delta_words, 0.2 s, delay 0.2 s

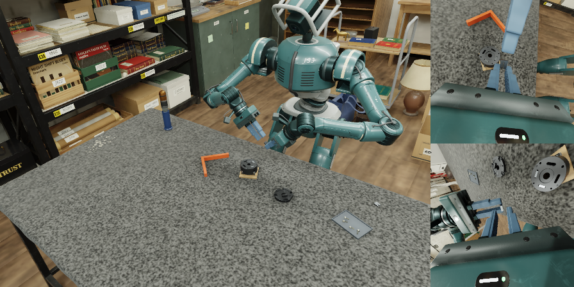R 134 728 1160, 55 71 -44, -56 70 44, 21. L 170 758 1132, -55 71 44, 63 0 78, 13. Base. Camera 1671, -4 54 84, 100 7 0

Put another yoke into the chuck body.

R right 6 down 6 near 4 close 7 L right 0 close 13
